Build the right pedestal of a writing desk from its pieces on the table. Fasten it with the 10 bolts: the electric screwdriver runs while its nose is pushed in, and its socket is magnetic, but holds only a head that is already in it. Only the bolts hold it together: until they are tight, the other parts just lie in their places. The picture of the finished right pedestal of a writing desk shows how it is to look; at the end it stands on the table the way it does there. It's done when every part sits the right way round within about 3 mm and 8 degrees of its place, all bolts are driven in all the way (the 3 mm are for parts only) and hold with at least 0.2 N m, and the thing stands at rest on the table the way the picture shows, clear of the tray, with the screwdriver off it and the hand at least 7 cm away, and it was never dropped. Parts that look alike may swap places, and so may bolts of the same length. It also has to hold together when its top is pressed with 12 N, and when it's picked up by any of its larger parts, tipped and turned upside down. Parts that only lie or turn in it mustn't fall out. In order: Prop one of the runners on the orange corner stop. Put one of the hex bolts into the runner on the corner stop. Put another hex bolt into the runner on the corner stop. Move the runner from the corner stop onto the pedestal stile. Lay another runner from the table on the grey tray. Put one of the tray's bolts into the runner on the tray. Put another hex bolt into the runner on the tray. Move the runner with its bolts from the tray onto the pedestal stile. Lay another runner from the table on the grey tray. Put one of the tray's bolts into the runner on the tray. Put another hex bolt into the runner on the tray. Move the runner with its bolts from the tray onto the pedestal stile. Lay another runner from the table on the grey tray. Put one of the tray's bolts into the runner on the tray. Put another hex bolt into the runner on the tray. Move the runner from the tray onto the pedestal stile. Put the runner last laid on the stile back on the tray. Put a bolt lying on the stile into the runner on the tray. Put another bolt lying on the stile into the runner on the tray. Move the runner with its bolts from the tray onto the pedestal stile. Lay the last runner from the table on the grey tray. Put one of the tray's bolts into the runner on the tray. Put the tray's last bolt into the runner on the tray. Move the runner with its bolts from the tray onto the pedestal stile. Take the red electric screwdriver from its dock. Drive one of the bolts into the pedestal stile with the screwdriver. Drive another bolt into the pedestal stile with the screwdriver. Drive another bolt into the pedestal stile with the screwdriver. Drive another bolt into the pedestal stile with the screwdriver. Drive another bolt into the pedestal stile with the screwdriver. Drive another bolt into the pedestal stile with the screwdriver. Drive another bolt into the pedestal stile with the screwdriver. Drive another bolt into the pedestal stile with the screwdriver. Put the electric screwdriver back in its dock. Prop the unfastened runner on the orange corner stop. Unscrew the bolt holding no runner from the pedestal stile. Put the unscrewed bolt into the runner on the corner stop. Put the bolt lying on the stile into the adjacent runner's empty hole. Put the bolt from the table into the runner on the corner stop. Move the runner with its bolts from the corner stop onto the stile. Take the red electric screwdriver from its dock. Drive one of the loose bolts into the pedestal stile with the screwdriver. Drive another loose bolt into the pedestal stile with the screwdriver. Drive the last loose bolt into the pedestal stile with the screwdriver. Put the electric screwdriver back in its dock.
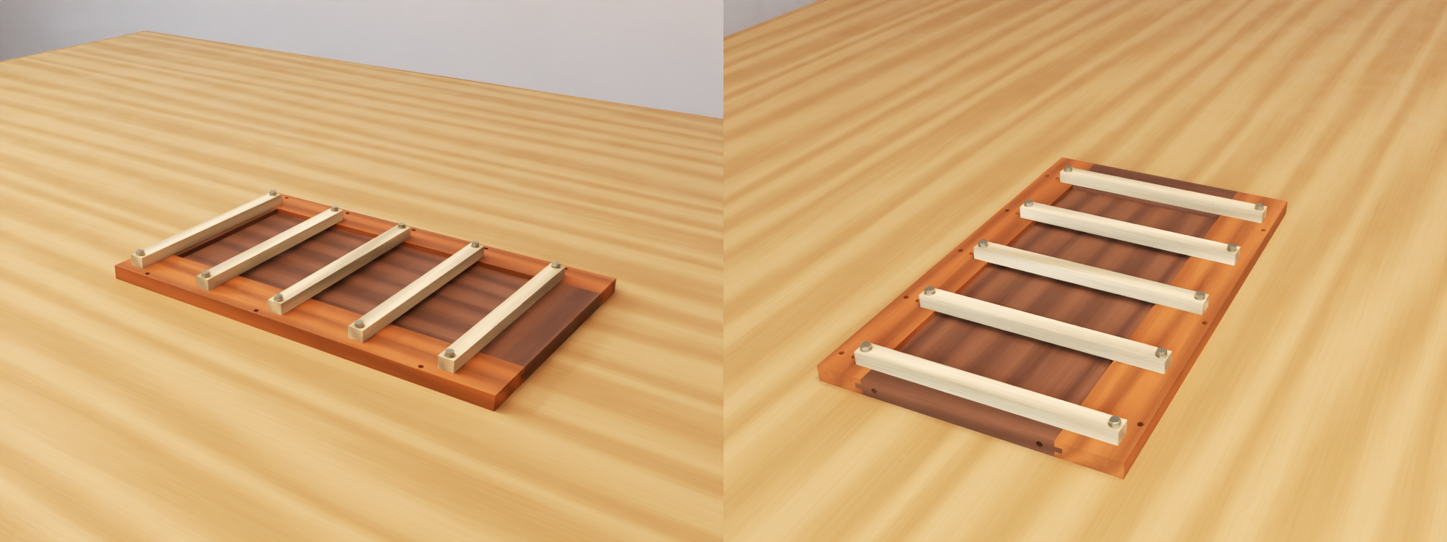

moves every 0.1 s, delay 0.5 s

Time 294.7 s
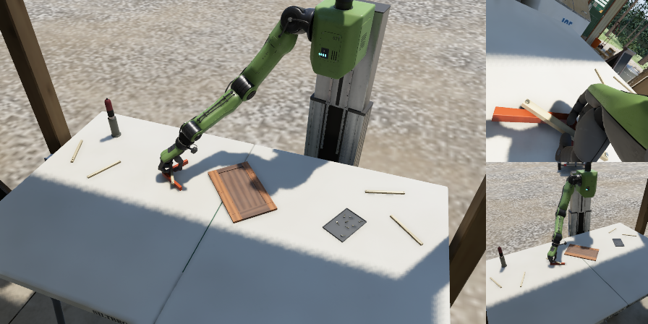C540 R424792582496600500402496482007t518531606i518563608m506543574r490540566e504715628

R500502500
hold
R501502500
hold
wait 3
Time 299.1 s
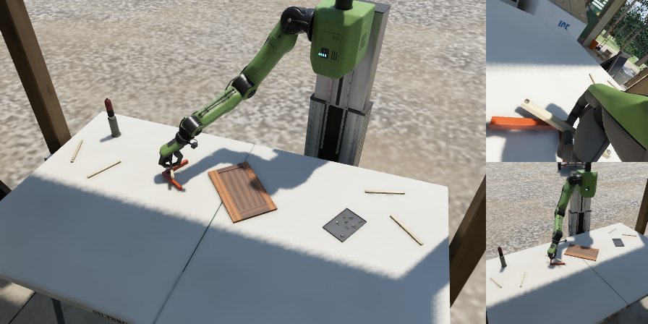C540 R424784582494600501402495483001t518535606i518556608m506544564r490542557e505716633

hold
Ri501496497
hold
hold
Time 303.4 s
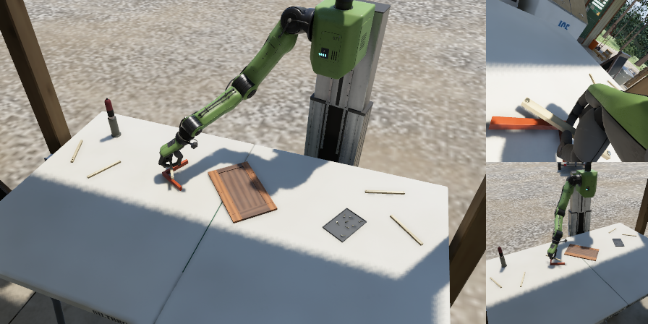C540 R424784582494600501402495483001t518535606i519556607m506544564r490542557e505716633

hold
hold
Ri501496499
hold
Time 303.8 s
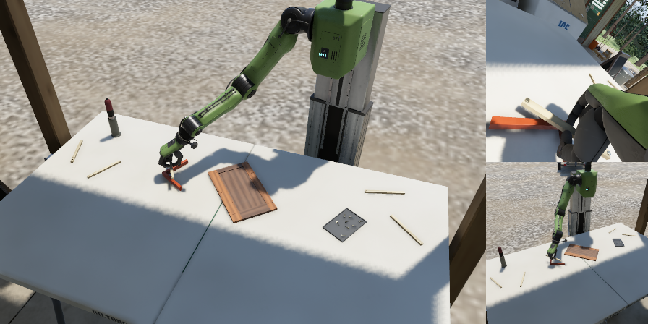C540 R424784582494600501402495483001t518535606i519556607m506544564r490542557e505716633

hold
hold
hold
hold
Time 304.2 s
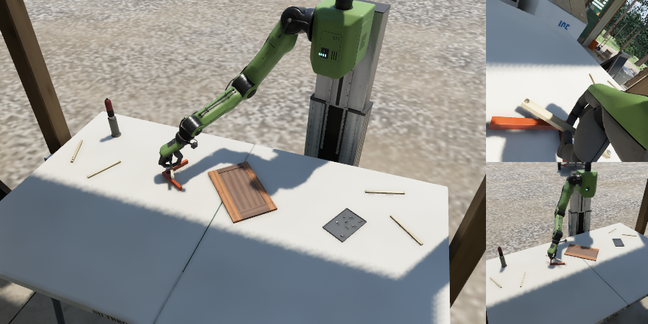C540 R424784582494600501402495483001t518535606i519557607m506544564r490542557e505716633

hold
hold
hold
hold
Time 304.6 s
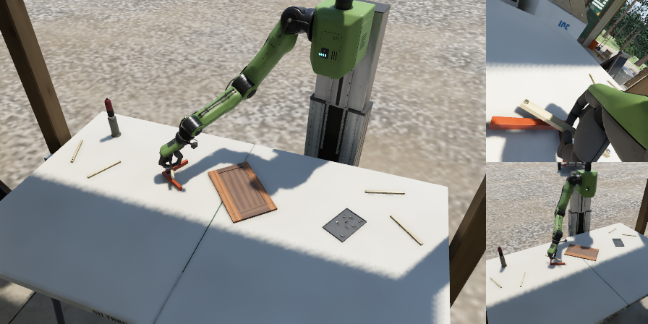C540 R424784582494600501402495483001t518535606i519557608m506544564r490542557e505716633

hold
hold
hold
hold
hold
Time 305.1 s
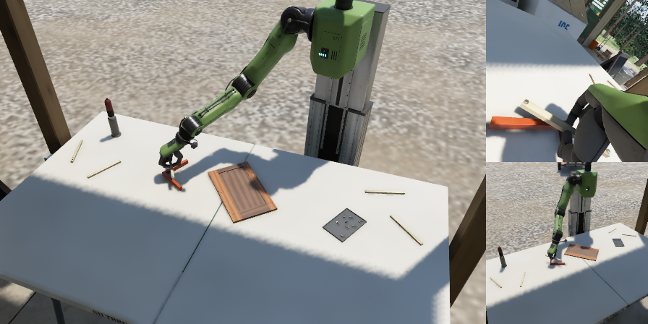C540 R424784582494600501402495483001t518535606i519557608m506544564r490542557e505716633

hold
R501499500499501500500
R501498499499502499500
R501498499498504499500
R501497499497505498500
R502496500497507498500
R502495499497508498500t501503499
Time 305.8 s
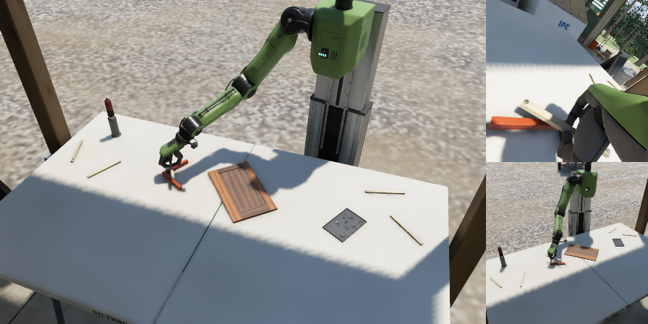C540 R424784582494600501402495483001t518535606i519557608m506544564r490542557e505716633

R503495499496509497500
R503494499496509498500
R503495499496509498500t501504498
R502495499496510498500
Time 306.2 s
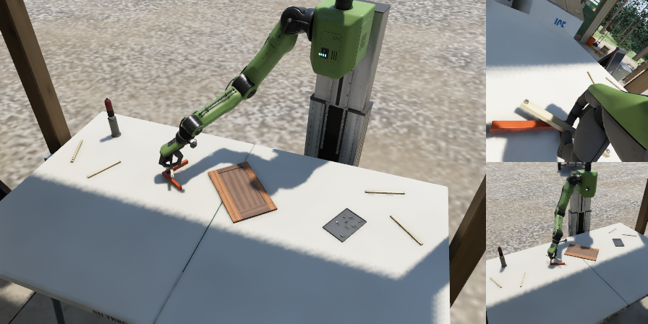C540 R424783581496600498401496490001t518535606i519557608m506544564r490542557e505716633

R502494498496510498500
R502494499496510498500
R503494499496510498500
R503494499496509498500
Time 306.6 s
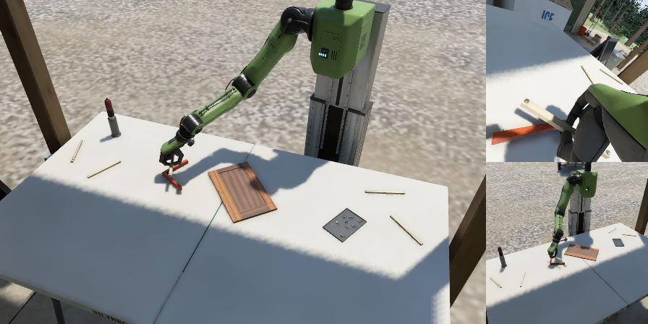C540 R426781581499600493400499504001t518535606i519556608m506544564r490542557e505716633

R503495499497508498500
R502496499497507498500
R501497499497506499500
R501498499498504499500
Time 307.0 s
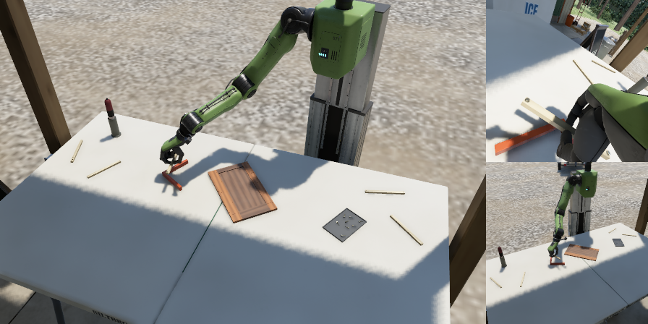C540 R427778580500599486402503519001t518535606i519556608m506544564r490542557e505716633

hold
hold
R500499500500500500500
hold
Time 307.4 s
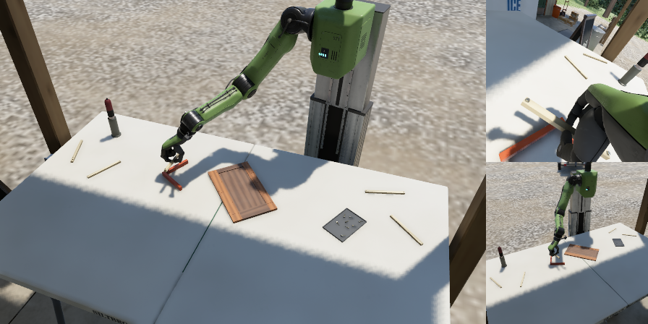C540 R428776580501598481405506530001t518535606i519556608m506544564r490542557e505716633

hold
hold
B500500501
R501500499 B500500503
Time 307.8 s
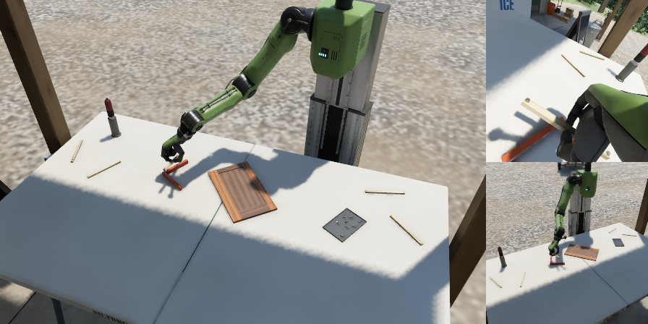C540 R428776580501598480406507533001t518535606i519556608m506544564r490542557e505716633

R501500497t500503499 B501500505
R502500495499499500500 B501500507
R502500494 B501500509
R502500495500499499500 B501500511
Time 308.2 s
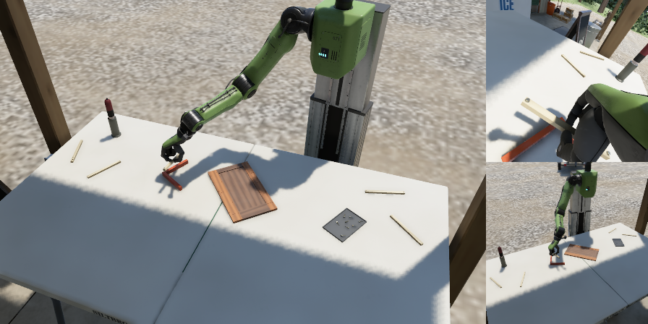C540 R428776580501598480406507533001t518535606i519556608m506544564r490542557e505716633

R502499495500499499500 B502500513
R502499495 B502500515
R501499495500499500500 B502500516
R501500496500499500500 B502500517
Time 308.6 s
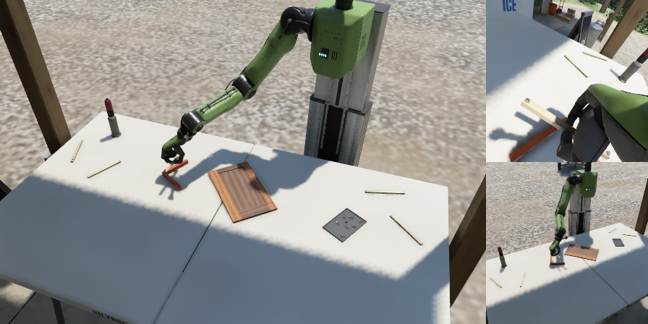C540 R429776575501598479405508530001t518535606i519556608m506544564r490542557e505716630

R502500497500499500500 B502500518
R502500497 B502500520
R501499496500499500500 B503500521
R501500496 B503500522
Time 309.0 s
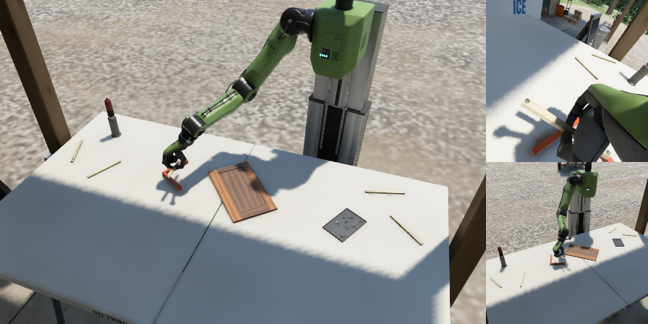C540 R431776567503598479404508526001t518535606i519556608m506544564r490542557e504716625

R501500497 B503500523
R501500498500500500500 B503500523
R501499499 B503500523
B503500524
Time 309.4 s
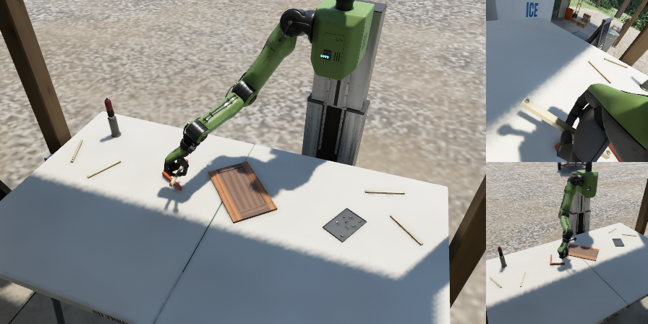C540 R436776554505598480402509518001t518535606i519556608m506544564r490542557e505716616

R501500499500499500500 B503500524
R501500499 B503500524
Rt501504499i500497498 B503500524
B502500524
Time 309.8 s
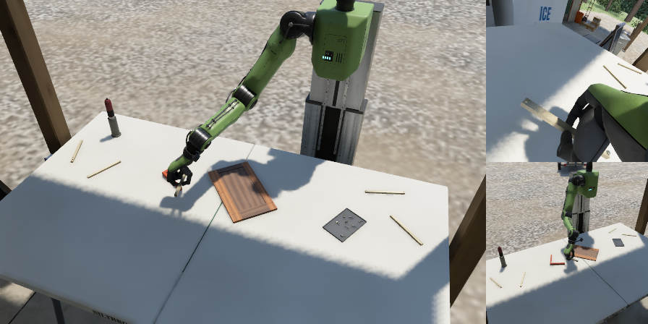C540 R441776540507598480401509511001t518535606i519556608m506544564r490542557e505716608

B502500523
R499500502 B503500521
R499500502500501500500 B503500521
R499500502 B503500520
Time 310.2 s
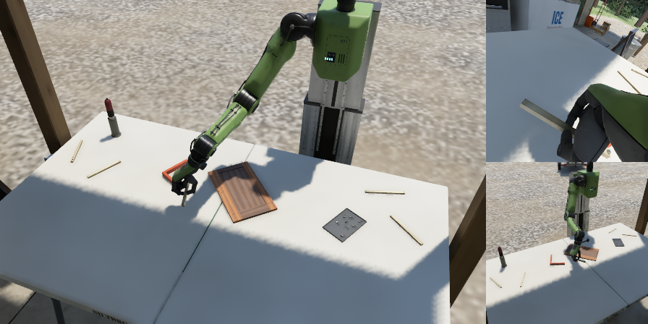C540 R447776527509598481400509503000t518536606i519555608m506544564r490542557e506716600

R499500501 B502500519
R498500502 B502500517
R498499503500501500500 B502500516
R498500504 B502500514
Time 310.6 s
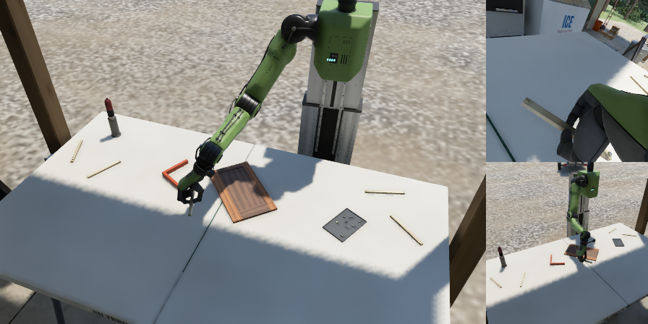C540 R454776517510598481400509496000t519536606i519555607m506544564r490542557e508716593

R498500503500501500500 B501500513
R498500503 B501500511
R498500503t500503498 B501500509
R497500504500501500500 B501500507
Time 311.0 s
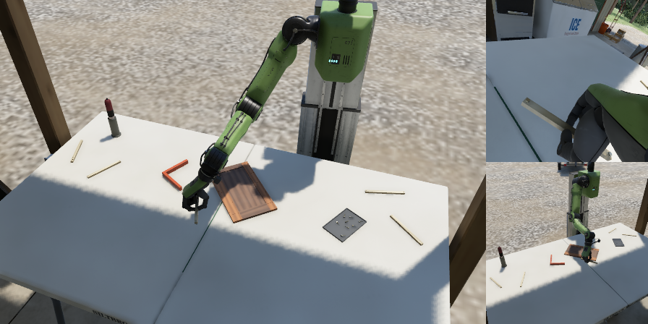C540 R459776509510598482401509491000t519536606i519555607m506544564r490542557e509716588

R496500504 B501500505
R497500504500501500500
R497500504500501500500 B500500501
R497500504
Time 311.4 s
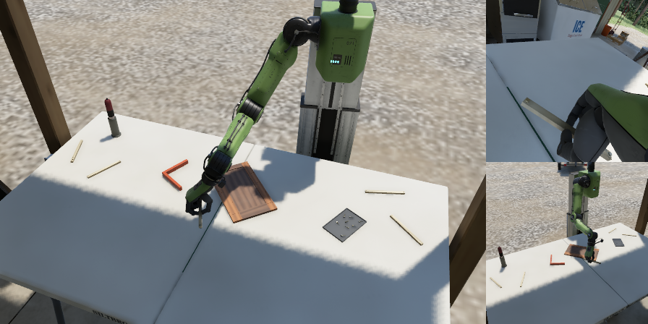C540 R462776505510598482401508489000t519536606i519555607m506544564r490542557e509716585

R498500503
R498500502500500500500
hold
R500499500
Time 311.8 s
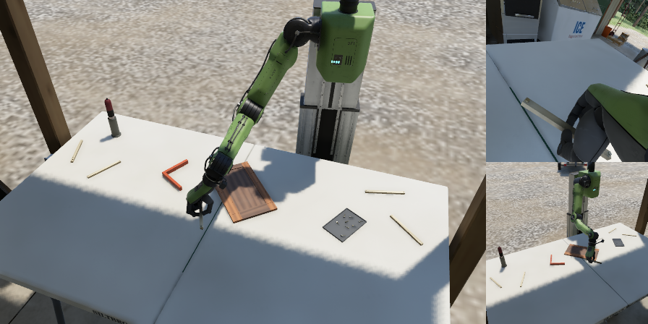C540 R462776504510598482401508490000t518536606i519555607m506544564r490542557e509716585

hold
hold
hold
hold
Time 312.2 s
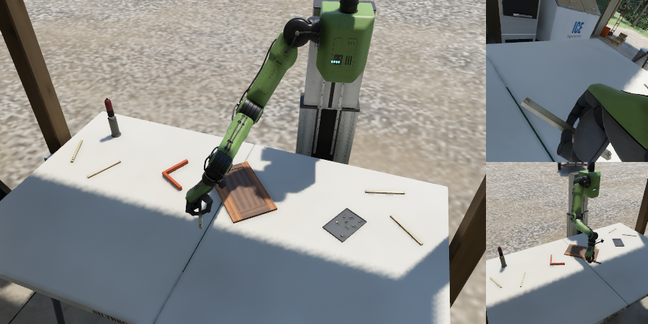C540 R461776505509598482401507490000t518536606i519555607m506544564r490542557e509716586

R500500500500500500500
R500498500
R500492500e500492500
R500484500e500483500
R500477500e500476500
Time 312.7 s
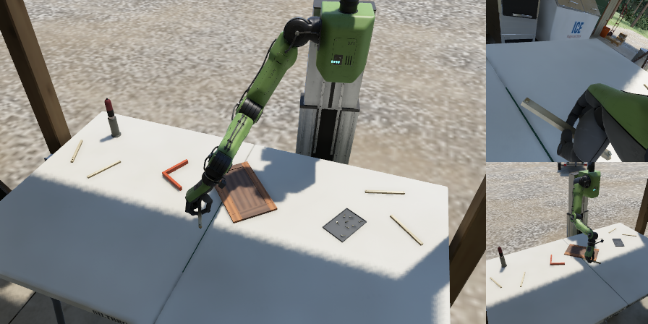C540 R461776505509598482401507490000t518536606i519555607m506544564r490542557e509716586

R501473501e500473500
R500472501e500471500
R500474500e501470500
R500479500e501473499
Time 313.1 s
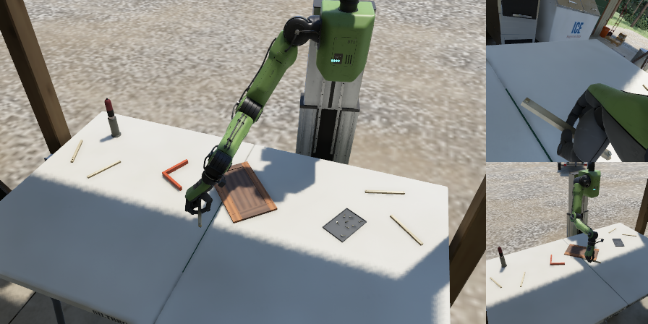C540 R461772505509598482401507490000t518536606i519555607m506544564r490542557e509713586

R500486500e501479499
hold
Rt500503499
R501500500
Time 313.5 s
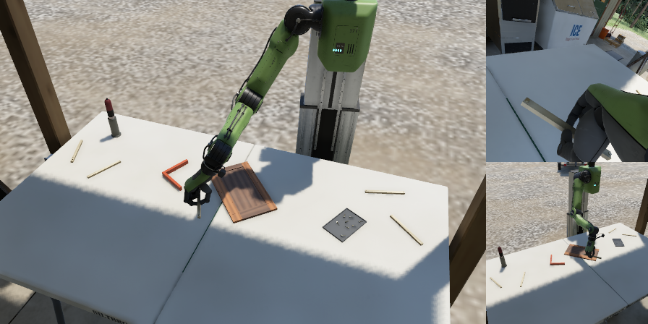C540 R461760505508598483401507491000t518536606i519555607m506544564r490542557e508703586

hold
hold
hold
hold
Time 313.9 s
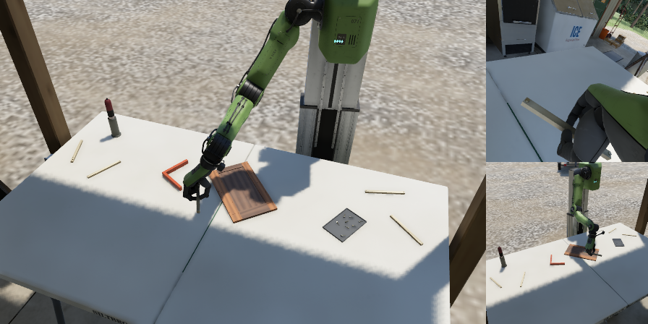C540 R461757505509598482401507490000t518536606i519555607m506544564r490542557e509697586

Ri501497499
R500500502500501500500
R501500505501502500500
R503499509502504499500
R504499513502505499500
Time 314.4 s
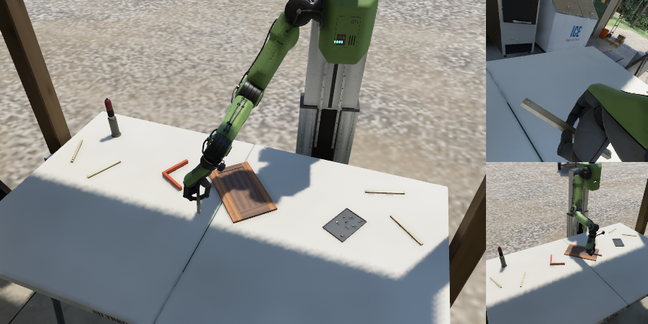C540 R461757505509598482401507490000t518536606i519555607m506544564r490542557e509697586

R504500516503506499500
R505501519503508498500
R507500520503510498500
R507500522504510498500
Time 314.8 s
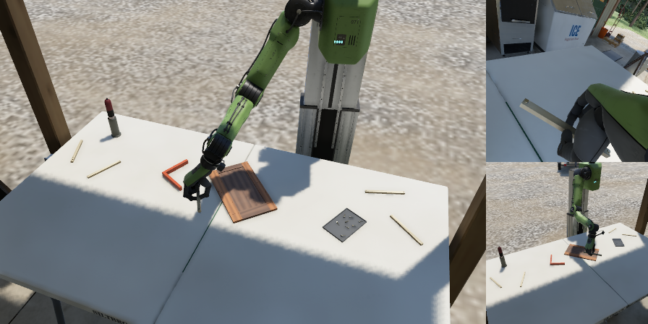C540 R461757506509598483401508492000t518536606i519555608m506544564r490542557e509698587

R507500522505510498500
R507500522504510498500
R507500521504510499500
R507500521504510499500
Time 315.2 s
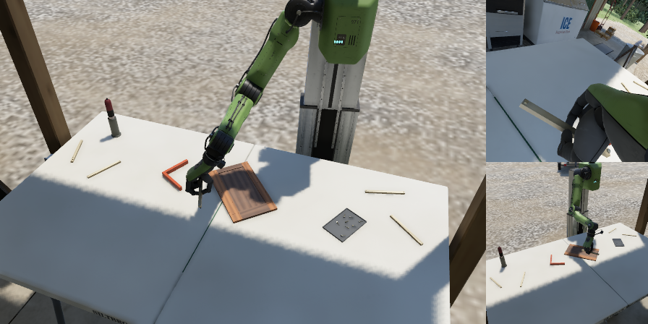C540 R464757514509599486401510504000t518536606i519555608m506544564r490542557e508699592

R506499520504510499500
R506499521505510499500
R506499520505510500500
R507500520504510500500
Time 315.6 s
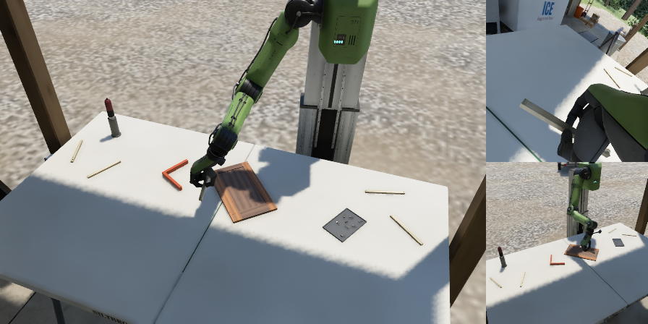C540 R467757524510599490403511520000t518536606i519555608m506544564r490542557e508700597

R507501520504511500500
R507500520504511500500
R506500519505510501500
R505500519505510501500t500504498
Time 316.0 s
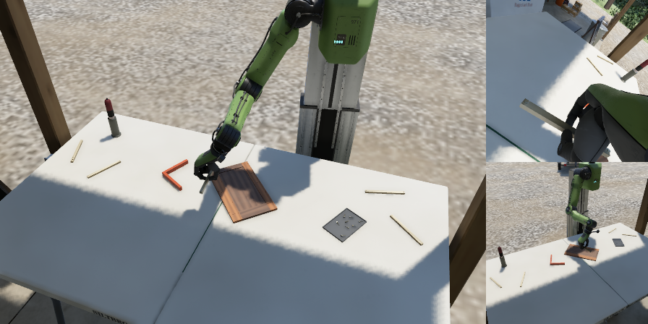C540 R469757534509599495407510535000t518536606i519555608m506544564r490542557e508701600

R505500518505510501500
R506500518505510501500
R506499519504510502500t501503499
R506499519504509502500
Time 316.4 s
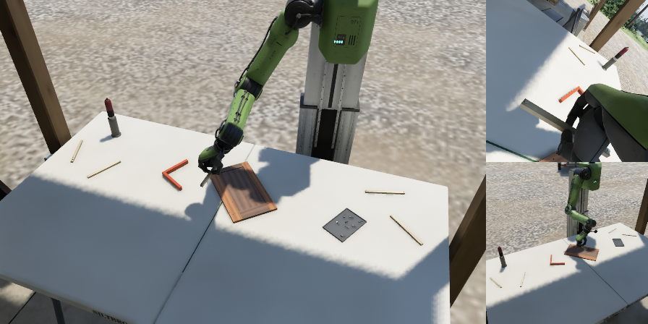C540 R472757543508600500414507550000t518536606i519555608m506544564r490542557e509701603

R506499522502507504500
R508500526499505506500
R509501529497505506500i500496498
R509503530498506506500
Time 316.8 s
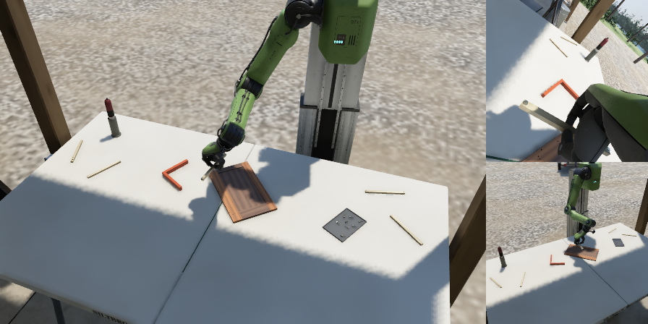C540 R475757551507600505423502563000t518537606i519555608m506544564r490542557e509702606

R509506529499507505500
R508510528499508504500
R507512527500509504500
R507514525502510503500
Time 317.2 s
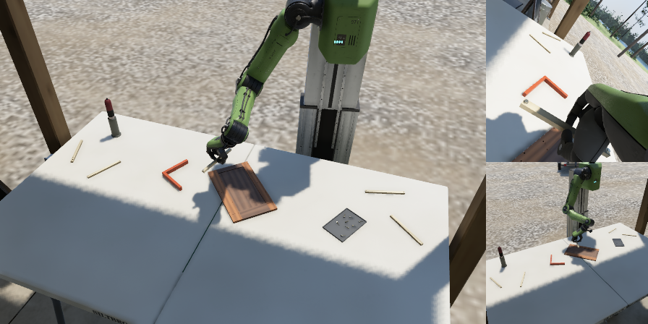C540 R477757562500600505429496571000t518537606i519555608m506544564r490542557e510702616

R507516522503511502500
R506516519503511502500
R506516516504510501500
R505517514504510501500
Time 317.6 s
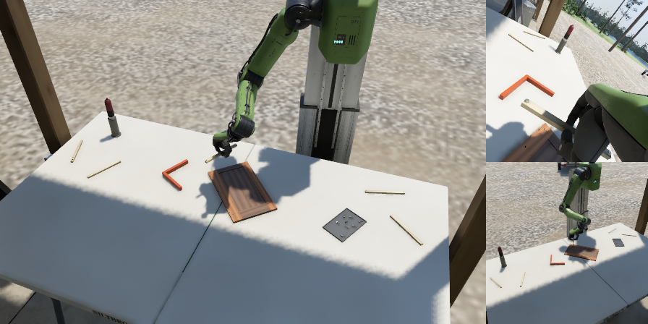C540 R481760574493600504438493578000t518536606i519555608m506544564r490542557e512702626

R504517511505510501500
R503517509506510500500
R502516506506509499500
R501516503507509499500
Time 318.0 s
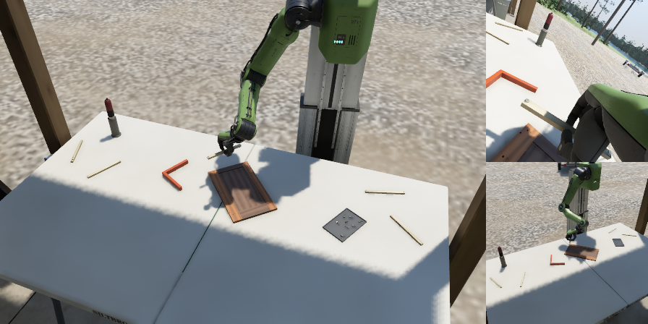C540 R483767584490599509452488587000t518536606i519555608m506544564r490542557e515703627

R501519502503506499500
R501523502498501499500
R501524503495498499500
R500521501494498499500
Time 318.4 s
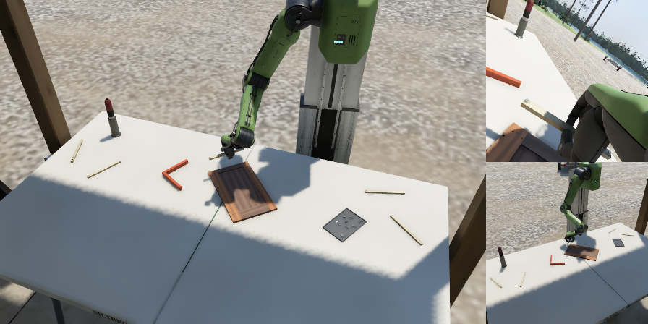C540 R485774589492598518465480592000t518536606i519555608m506544564r490542557e518705622

R500517500495498499500
R500513499496498500500
R500508500497499500500
hold
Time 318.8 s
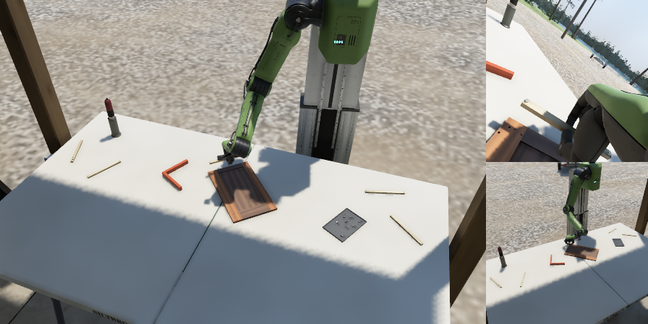C540 R485783590495598520471479593000t518536606i519555608m506544564r490542557e520707617

R500501500
hold
hold
hold
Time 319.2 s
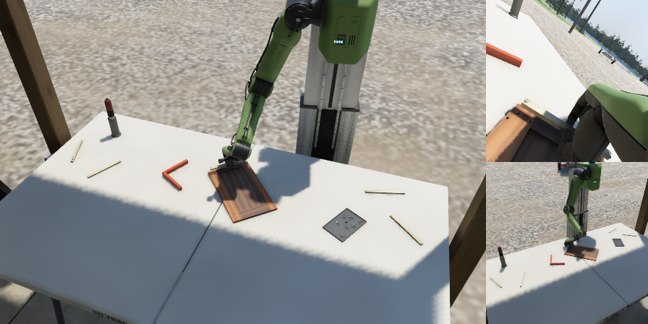C540 R485790590495599514468486594000t518536606i519555608m506544564r490542557e521707617

hold
hold
hold
hold
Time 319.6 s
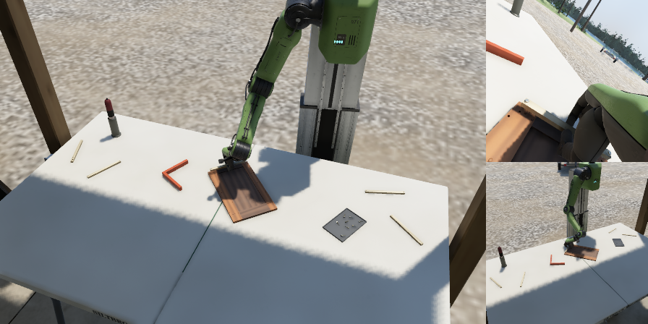C540 R485791590495599513468486594000t518536606i519555608m506544564r490542557e521707617

hold
hold
hold
hold
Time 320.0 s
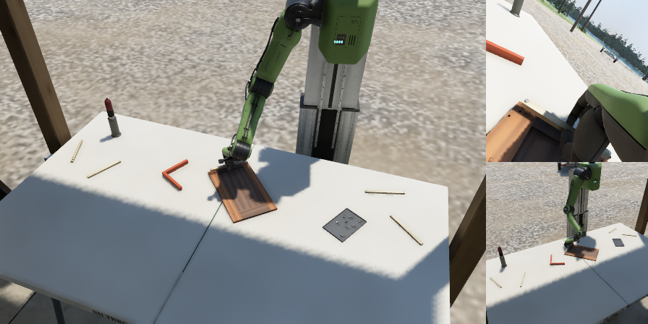C540 R485791590495599513468486594000t518536606i519555608m506544564r490542557e521707617

hold
hold
hold
Rt500504498
